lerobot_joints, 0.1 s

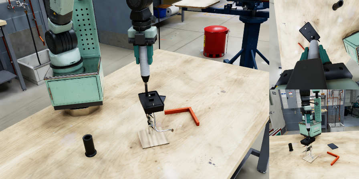R joints -37 22 17 98 -7 62 77, 299 332 359, 0 0 -100, -34 -94 0, 36. Camera 1174 269 727, -87 2 -49, 7 99 -9
{"j1.pos": -37.1, "j2.pos": 22.2, "j3.pos": 17.4, "j4.pos": 97.6, "j5.pos": -7.4, "j6.pos": 61.7, "j7.pos": 76.9, "grip.pos": 38}

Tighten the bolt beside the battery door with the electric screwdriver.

{"j1.pos": -37.1, "j2.pos": 22.3, "j3.pos": 17.4, "j4.pos": 98.0, "j5.pos": -7.6, "j6.pos": 61.1, "j7.pos": 77.0, "grip.pos": 0}
